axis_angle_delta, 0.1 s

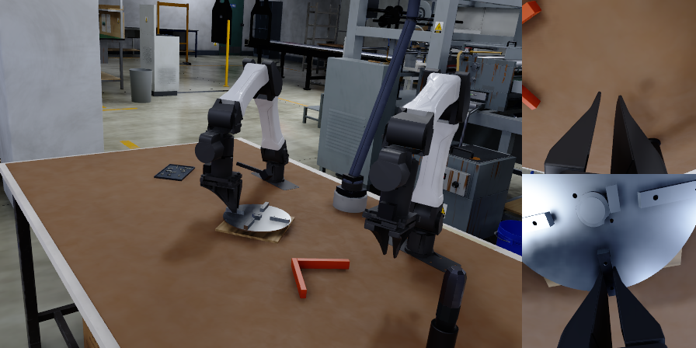R 367 -74 37, 1 1 -100, 80 59 1, 10. L 291 386 100, 13 5 -99, -35 94 0, 19. Camera 1032 922 531, -57 -76 -31, -81 58 6

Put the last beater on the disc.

right position: 0.0 0.0 0.0; gripper: 2.5
left position: 0.0 0.0 0.0
